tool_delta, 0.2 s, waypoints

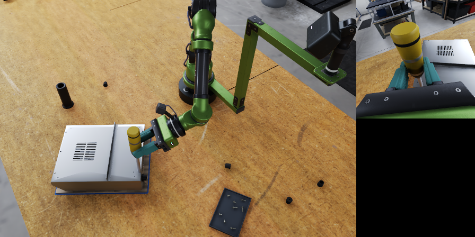R -131 793 575, -88 40 -27, -29 0 96, 36. Camera 997, 0 75 66, 100 1 0

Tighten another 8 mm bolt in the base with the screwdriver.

R496500501500499500464
